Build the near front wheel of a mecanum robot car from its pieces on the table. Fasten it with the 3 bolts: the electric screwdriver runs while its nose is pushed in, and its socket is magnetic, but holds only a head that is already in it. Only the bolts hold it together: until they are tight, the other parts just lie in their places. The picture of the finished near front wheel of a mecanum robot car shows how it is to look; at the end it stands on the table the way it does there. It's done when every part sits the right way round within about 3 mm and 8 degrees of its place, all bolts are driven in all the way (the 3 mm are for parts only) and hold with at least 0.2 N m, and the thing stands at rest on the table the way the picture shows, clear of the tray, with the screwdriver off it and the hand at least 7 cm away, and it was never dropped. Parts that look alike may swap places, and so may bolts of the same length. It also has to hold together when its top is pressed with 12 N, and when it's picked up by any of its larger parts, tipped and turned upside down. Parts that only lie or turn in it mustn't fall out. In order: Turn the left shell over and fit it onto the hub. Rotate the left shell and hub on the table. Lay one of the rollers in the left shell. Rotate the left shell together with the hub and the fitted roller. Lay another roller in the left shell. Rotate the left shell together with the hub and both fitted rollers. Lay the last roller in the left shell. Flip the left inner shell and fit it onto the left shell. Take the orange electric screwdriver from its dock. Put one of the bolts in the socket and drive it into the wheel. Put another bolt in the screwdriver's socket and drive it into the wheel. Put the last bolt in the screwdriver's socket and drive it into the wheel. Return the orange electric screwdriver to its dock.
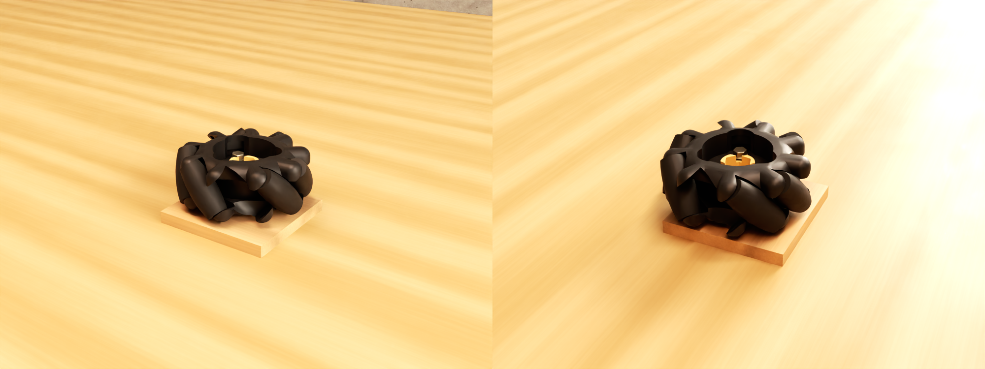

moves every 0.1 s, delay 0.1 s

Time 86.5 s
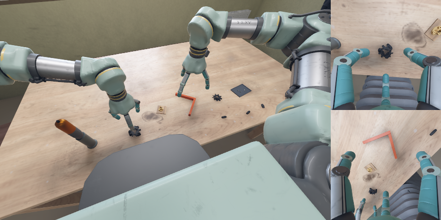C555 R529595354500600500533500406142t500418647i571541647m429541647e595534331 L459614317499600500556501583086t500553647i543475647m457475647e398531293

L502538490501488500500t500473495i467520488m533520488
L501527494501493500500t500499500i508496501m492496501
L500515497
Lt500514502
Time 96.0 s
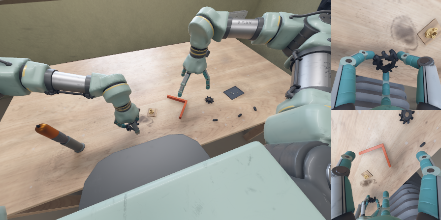C555 R532597356500600500534500406142t500418647i571541647m429541647e599535333 L465622315499600500539500592059t500537646i533481647m467481647e403538295

B500480500
hold
hold
hold
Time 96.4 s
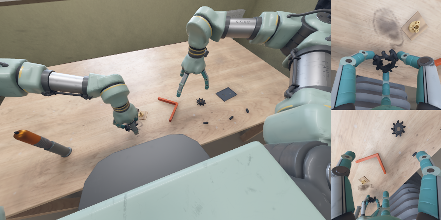C556 R528598354500600499532500405142t500418647i571541647m429541647e593536330 L460624314499600500540500592059t500537646i533481647m467481647e396540294

hold
hold
hold
hold
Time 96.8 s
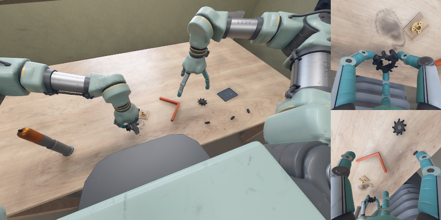C555 R529595355500600500533500406142t500418647i571541647m429541647e595534331 L461621315499600500540500592059t500537646i533481647m467481647e399537295

hold
hold
hold
hold
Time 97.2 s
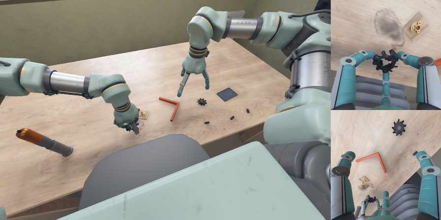C555 R526596355500600500534500406142t500418647i571541647m429541647e593535333 L459622314499600500539500592059t500537646i533481647m467481647e397538293

hold
hold
hold
hold
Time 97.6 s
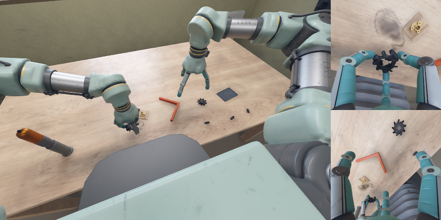C555 R526596355500600500534500406142t500418647i571541647m429541647e593535333 L459622314499600500539500592059t500537646i533481647m467481647e397538294

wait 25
R498498498500500501500t500506500i495497500m505497500 L499497499501500499500i487508496
R495495496499499504500t500512500i490494500m510494500 L498493499502501496500
R489492494498497509500i490494500m510494500 L496486500503501491500
R481486490496495516500t500509499i491495499m509495499 L494477501506502484500
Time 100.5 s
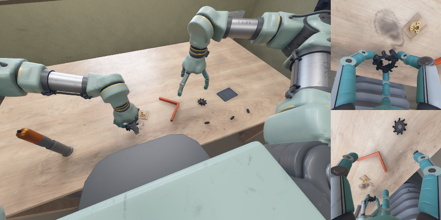C555 R525596355498600499535500406131t500427647i564537647m436537647e593535333 L459621314501600501539498592059t500537646i533482647m467481647e396538293

R472481486494493523500t500506500i491495500m509495500 L492468502508503478500
R465477482492492529500t500506500i490495500m510495500 L491460503511504471500
R461474481492491534500t500506500i490494500m510494500 L490454504513504467500
R459473481492491536500t500507500i490494500m510494500 L489452505514504465500
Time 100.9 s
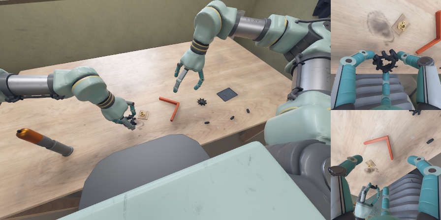C555 R515590350472596490542503409109t500435647i553531647m447531647e597539331 L457611315527596510539479590059t500537646i533482647m467481647e382540282

R458473481492491538500t500507500i496498500m504498500 L488451506515504464500
R457473481493491538500t500508500i496498500m504498500 L488451506515504464500
R457474480494492539500t500508500 L489452507516503464500m513508496
R456474480495493539500t500500501i494497500m506497500 L489452507516503464500i486507496
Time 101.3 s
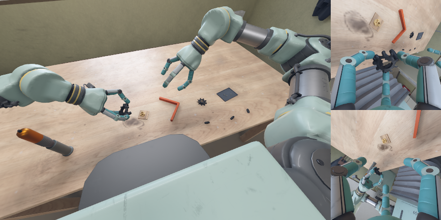C555 R501581344438575478548514413092t500444647i546527647m454527647e601548330 L455595318563574523529450582059t500537646i533482647m467481647e366549261

R456475480496494540500t500509500i481489497m519489497 L490452507516502464500
R455474479496495540500t500521497i469482492m531482492 L490452506517502464500
R455475479497496540500t500503499i504502500m496502500 L491453506517501465500
R456477480497497537500t500496500e479549504 L492457506516501468500m514508496
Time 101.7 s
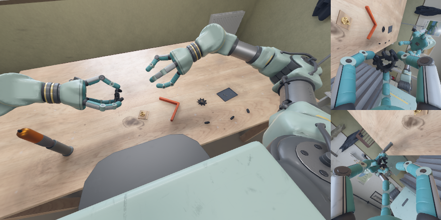C555 R485572337414540469544530416050t500459646i524514643m476514643e601560329 L452578320587538532507428569059t500537646i533481646m467482647e360561246

R458480481498498533500 L493463506513501472500
R460484483498499526500 L496472504510501478500i487508496
R463489484498499518500 L498480502507501484500
R468493486499500511500
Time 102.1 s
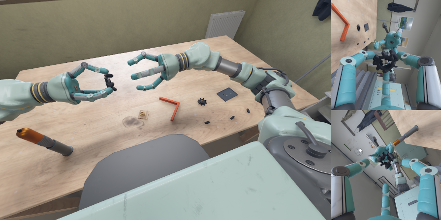C555 R471564331406507466534542416084t500450647i543525647m457525647e593575331 L450565322594506534484420558059t500537646i533482646m467482647e362574242

R474496488 L500494499
R481497491
R487498494 L501499499500500499500
hold
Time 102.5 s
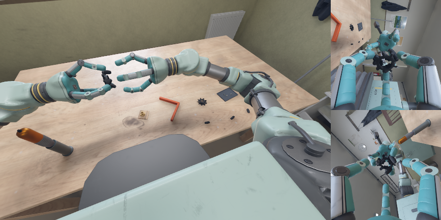C555 R464562328406500467530544415085t500450647i544525647m456525646e587579332 L451562323595500532481419556059t500537646i533482646m467482647e363576244

hold
hold
hold
hold
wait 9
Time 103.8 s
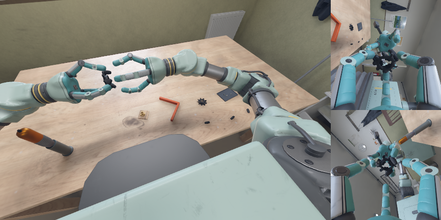C555 R461563327406500466531543415085t500450647i544525647m456525646e584580334 L450564323594500534480420556058t500537646i533482646m467482647e363578242

hold
hold
hold
hold
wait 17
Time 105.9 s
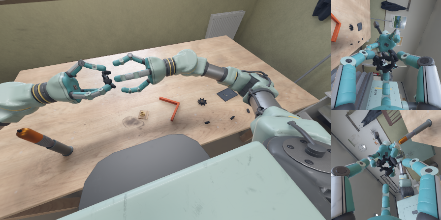C555 R461563327406500466531543415085t500450647i544525647m456525646e584580334 L450564323594500534480420556058t500537646i532482646m467482647e363578242

hold
Li487507497
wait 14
Lm514507495
R500499499
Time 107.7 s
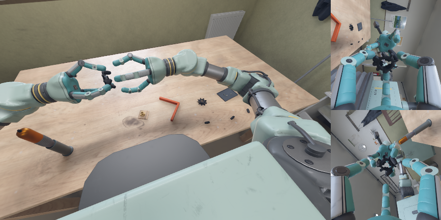C555 R461563327406500466531543415085t500450647i544525647m456525646e584580334 L450564323594500534480420556057t500536646i532482646m467482647e363578242

R498499498
R496499497 Li487506496m513507496
R493499496
R490499494499499500500
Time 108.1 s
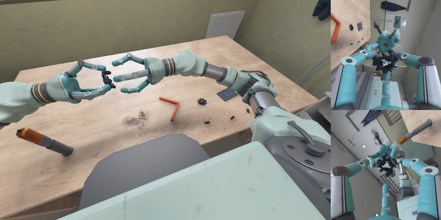C555 R461563327406500466531543415085t500450647i544525647m456525646e583580334 L450564323594500534480420556057t500537646i532482646m468482646e363578242

R489500494
R489500494
R491499495
R494499496
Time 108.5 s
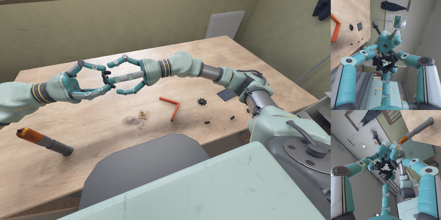C555 R458562326406500466530543415085t500450647i544525647m456525646e582579334 L451562323595500532481420556057t500537646i532482646m468482646e363577244

hold
hold
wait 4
Rt500507500i494496500m506496500
Rt500512500i490494500m510494500
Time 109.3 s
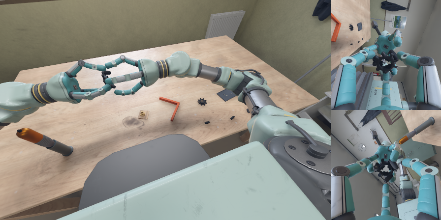C555 R457563325406500466530543415085t500450647i544525647m456525647e580579335 L451562323595500532481420556057t500537646i532482646m468482646e363577244

Rt500512500i490494500m510494500
Rt500512500i490494500m510494500
Rt500501500i496498500m504498500
Rt500504499i495497499m506497499
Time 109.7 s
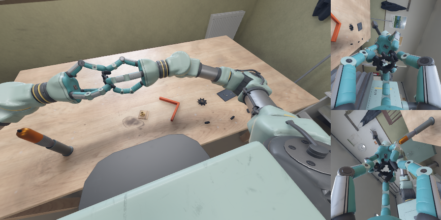C555 R457563325406500467530543415062t500462647i534519647m466520647e580579335 L451562323595500532481420556057t500536646i532482646m468482646e363577244

Rt500508497i490494497m511494497
Rt500512497i487492496m514492496
Rt500511497i487493496m514492496
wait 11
Lt500494498i491504498m509504498
Lt500499500i498501500m502501500
Lt500501500i501500500m499500500
Rm513491496 Lt500503500i502499500m498499500
Lt500504500i503498500m497498500
Lt500505500i505497500m496497500
Lt500510500i509494500m491495500
hold
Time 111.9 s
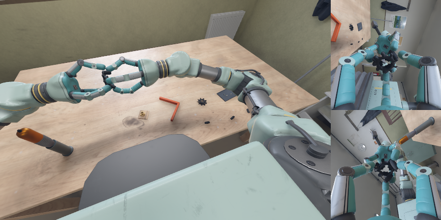C555 R457563325406500466530543415059t500463646i532519646m466519646e580579335 L451562323595500532481420556066t500541646i536480647m464480646e363577244

Rm514492496 Lm494496500
Lt500503500m498498500
hold
hold
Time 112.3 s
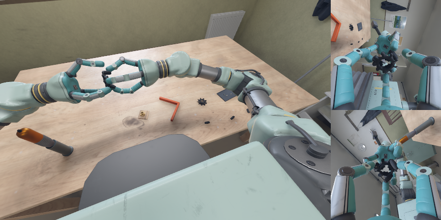C555 R457563325406500466530543415059t500463646i532519646m467519646e580579334 L451562323595500532481420556084t500550646i543475647m457475646e363577244

L500499498
L497499497
L493499496
L487498494
R501499499501500500500 L482499493
R501502500502500498500 L477499491500500501500e494493485
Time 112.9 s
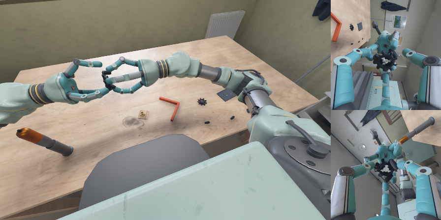C555 R456564325406500465532543415059t500463646i532519646m467519646e579580336 L448564322594500534480420556084t500550646i543475647m457475646e362578240

R502507501505500495500 L475501490499500503500
R503514503509499490500 L474503489498500507500
R504522505513498485500 L476506488496500513500
R506530508517498479500 L479510487493500520500
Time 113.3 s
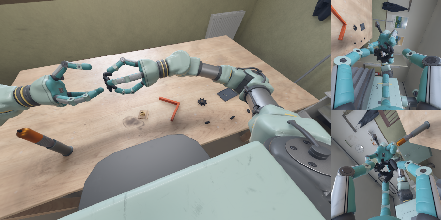C555 R457565326406506466532545417059t500463646i532519646m467519646e581576335 L441563320594503533483420557084t500550646i543475647m457475646e360574236

R507536510520497475500 L480514486491500526500
R507540512522496473500 L481517486489500531500
R507541512523495472500 L481519486488500534500
R507541512523494471500 L481520486488500535500
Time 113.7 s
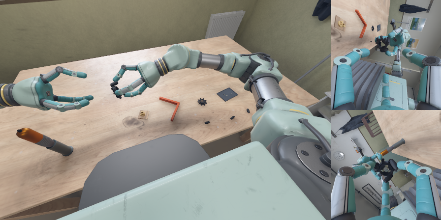C555 R459577329413536468548551428059t500463646i532519646m467519646e580562339 L434569315590530531504423564084t500550646i543475647m457475646e357563232

R508541512522493470500 L481520487488500535500
R507541512521492470500 L481520487488500536500
R507542512520491470500 L482520487488500536500
R506542512520490470500 L483520487488500536500
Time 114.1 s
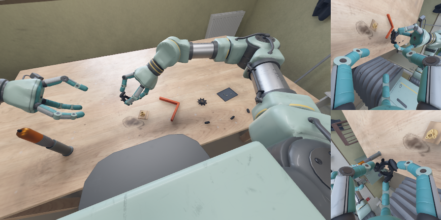C555 R462593333433569475569548446059t500463646i532519646m467519646e572549342 L427577311571567524531440574084t500550646i543475647m457475646e356553234

R506543512519489470500e444468505 L483521487488500536500
R506543511518488470500 L484521487488500536500
R505542510516489470500 L484520487489500535500
R505541509514489472500 L486518488490500532500
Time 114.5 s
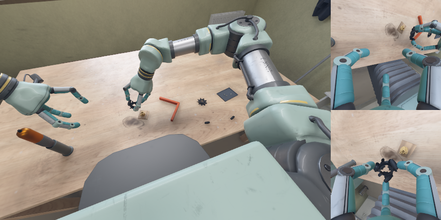C555 R464609338463592486589530465059t500463646i532519646m467519646e555538344 L420585306538592513550468580084t500550646i543475647m457475646e358545242

R504538508512491475500 L488516490491500527500
R504533506509493481500 L491511493493500520500
R503528504507495487500 L495507495495500514500
R503522501504497492500 L498503497498500508500
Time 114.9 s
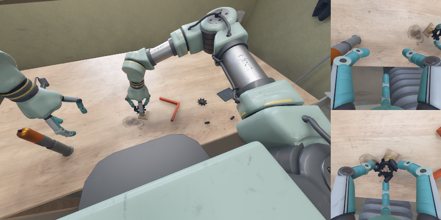C555 R466622341493600497597506478059t500463646i532519646m467519646e536536343 L414592303507600502556494582084t500550646i543475647m457475646e362538251

R502516500
R502511499
R501507499
hold
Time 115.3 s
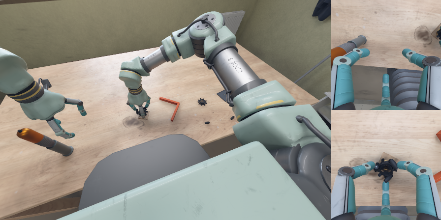C555 R467629342500600500598500480059t500463646i532519646m467519646e530538343 L413593302500600501557500582084t500550646i543475647m457475646e363537253

hold
hold
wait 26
Rm514491495
hold
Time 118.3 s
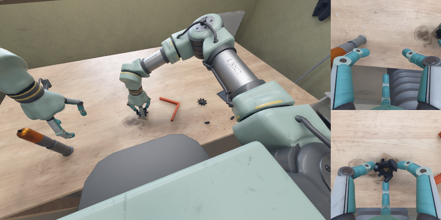C555 R467630342500600500598500480059t500463646i532519646m467519646e530539343 L413593302500600501557500582084t500550646i543475647m457475646e363537253

hold
hold
hold
hold
hold
hold
hold
hold
hold
hold
hold
hold
hold
hold
hold
hold
hold
hold
hold
hold
hold
hold
hold
hold
hold
hold
hold
Ri488493497
hold
hold
hold
hold
Ri488494497
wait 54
R501498499500501500500
R501496499500504500500
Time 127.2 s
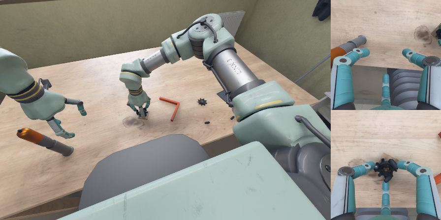C555 R467630342500600500598500480059t500463646i533518646m467519646e530539343 L413593302500600501557500582084t500550646i543475647m457475646e363537253

R501495499500510500500
R501494499500517500500
R501494499500524500500
R501494499500530500500
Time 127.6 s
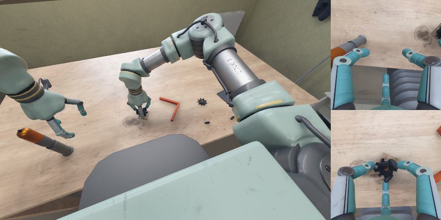C555 R467629342500600500596500471059t500463646i533518646m467519646e530539343 L413593302500600501557500582084t500550646i543475647m457475646e363537253

R501494499500534500500
R502495499500536500500
R502495500500537500500
R502495500500537500500
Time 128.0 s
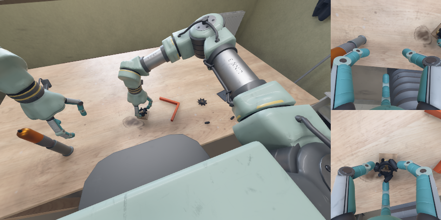C555 R467628341500600500579500439059t500463646i533518646m467519646e531539343 L413593302500600501557500582084t500550646i543475647m457475646e363537253

R501495500500537500500
R501495499499537500500
R501496499499537500500
R501496499500537500500
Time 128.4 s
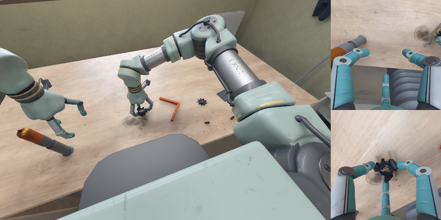C555 R467627342500600500547499412059t500463646i533518646m467519646e532540343 L413593302500600501557500582084t500550646i543475647m457475646e363537253

R501495499500537500500
R501495499500537500500
R501495499500537500500
R501495499500537500500
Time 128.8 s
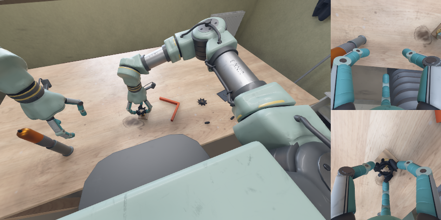C555 R467625342500600499506499400059t500463646i533518646m467519646e533541343 L413593302500600501557500582084t500550646i543475647m457475646e363537253

R501495499500536499500
R502496500500536499500
R501497500500533499500
R501500500500530500500
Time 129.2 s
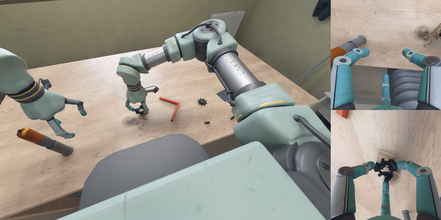C555 R467624342501600499464499407059t500463646i533518646m467519646e533542344 L413593302500600501557500582084t500550646i543475647m457475646e363537253

R501504499500523500500e499506500
R502508499500517500500 Le501497502
R502511499
R501511499
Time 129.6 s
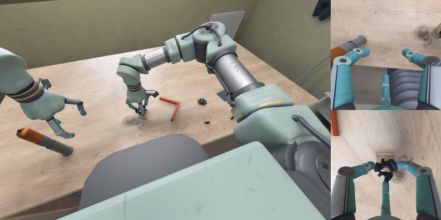C555 R467625342501600499438499421059t500463646i533518646m467519646e533544344 L413593302500600501557500582084t500550646i543475647m457475646e363537253

R501511499500501500500
R501507499
R501503499
hold
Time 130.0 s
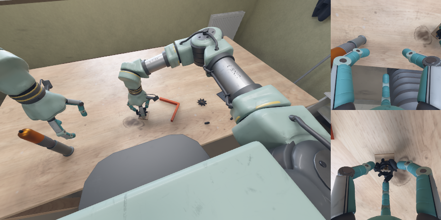C555 R469630341501600498435499424059t500463646i533518646m467519646e535547342 L416594301500600501557500582084t500550646i543475647m457475646e365537252

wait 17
Ri488495497
hold
hold
hold
hold
Ri489494497
hold
hold
hold
Rt499510498
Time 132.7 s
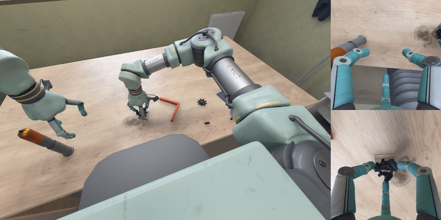C555 R469631340501600499435499424059t500463646i533519646m467519646e535547342 L416594301500600501557500582084t500550646i543475647m457475646e365537252

Rt499510498
Rt499510498
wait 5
R501499500
R501501500
R502503500499500499500
R502503500
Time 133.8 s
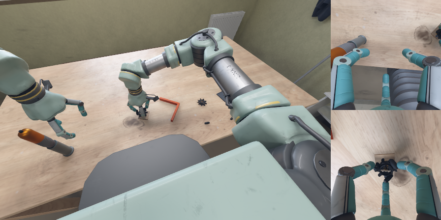C555 R469631341501600499435499424059t500463647i533519646m467519646e535547342 L416594301500600501557500582084t500550646i543475647m457475646e365537252

hold
R502501499t499510497
Rt499510497
R502500499t499510497
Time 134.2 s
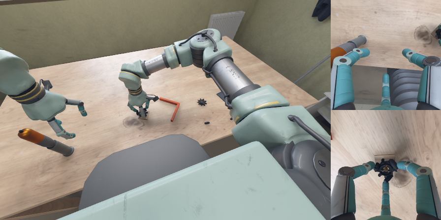C555 R470631341502600498435499424059t500463647i533519646m467519646e535548342 L416594301500600501557500582084t500550646i543475647m457475646e365537252

Rm513492496
R501500500t499509498
R500499500m514491496
R500499499
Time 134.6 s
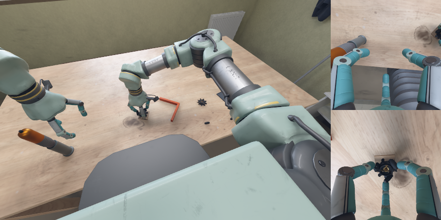C555 R470632341502600498435499424059t500463646i533519646m467519646e535548342 L416594301500600501557500582084t500550646i543475647m457475646e365537252

Rt499510498
R502499498
hold
R502500500
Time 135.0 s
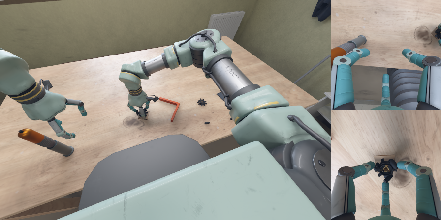C555 R470632341502600498435499424059t500463647i533519646m467519646e535548342 L416594301500600501557500582084t500550646i543475647m457475646e365537252

hold
hold
hold
hold
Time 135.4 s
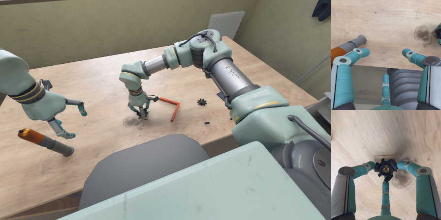C555 R470632341502600498435499424059t500463647i533519646m467519646e535548342 L416594301500600501557500582084t500550646i543475647m457475646e365537252

hold
Rt499510497
Rt499510497
Re502512500
hold
Rt499510498
Rt499510498
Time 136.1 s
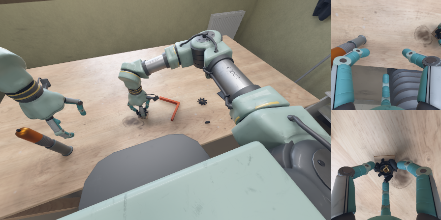C555 R467631342502600497436499424059t500463646i533519646m467519646e533549344 L413592302500600500557500582084t500550646i543475647m457475646e363536253

Rt499510498
hold
Rt499510497
R501499500t499510497
Rt499510497
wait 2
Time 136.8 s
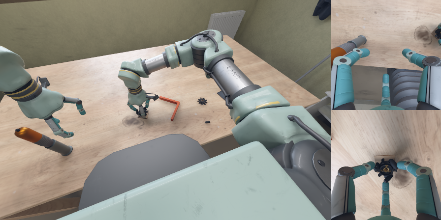C555 R467630342502600498435499424059t500463646i533519646m467519646e533548344 L413591302500600501557500582084t500550646i543475647m457475646e363536253

Rt499510498
Rt499510498
Rt499510498
hold
Rt499510497
Rt499510497
Rt499510497m515492496
Rm514492496
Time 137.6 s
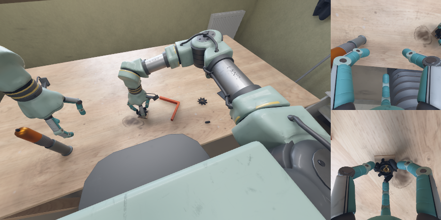C555 R467630342502600498435499424059t500463646i533519646m467519646e533548344 L413591302500600501557500582084t500550646i543475647m457475646e363536253

R501500499
R501501499
R501502499501501500500
R501503499
